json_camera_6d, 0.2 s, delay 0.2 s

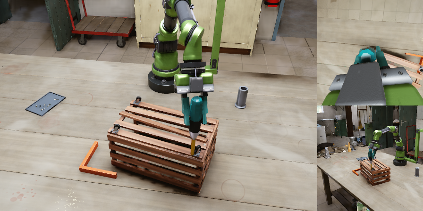R 97 38 807, 6 99 13, -100 7 -7, 34. Camera 805, -1 -79 -61
{"arm": {"position": [0.097, 0.038, 0.807], "rotation": [0.080, 0.121, -0.989, -0.995, 0.069, -0.072], "gripper": 0.034}}

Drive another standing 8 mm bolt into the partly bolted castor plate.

{"arm": {"position": [0.097, 0.043, 0.811], "rotation": [0.076, 0.126, -0.989, -0.995, 0.067, -0.068], "gripper": 0.024}}
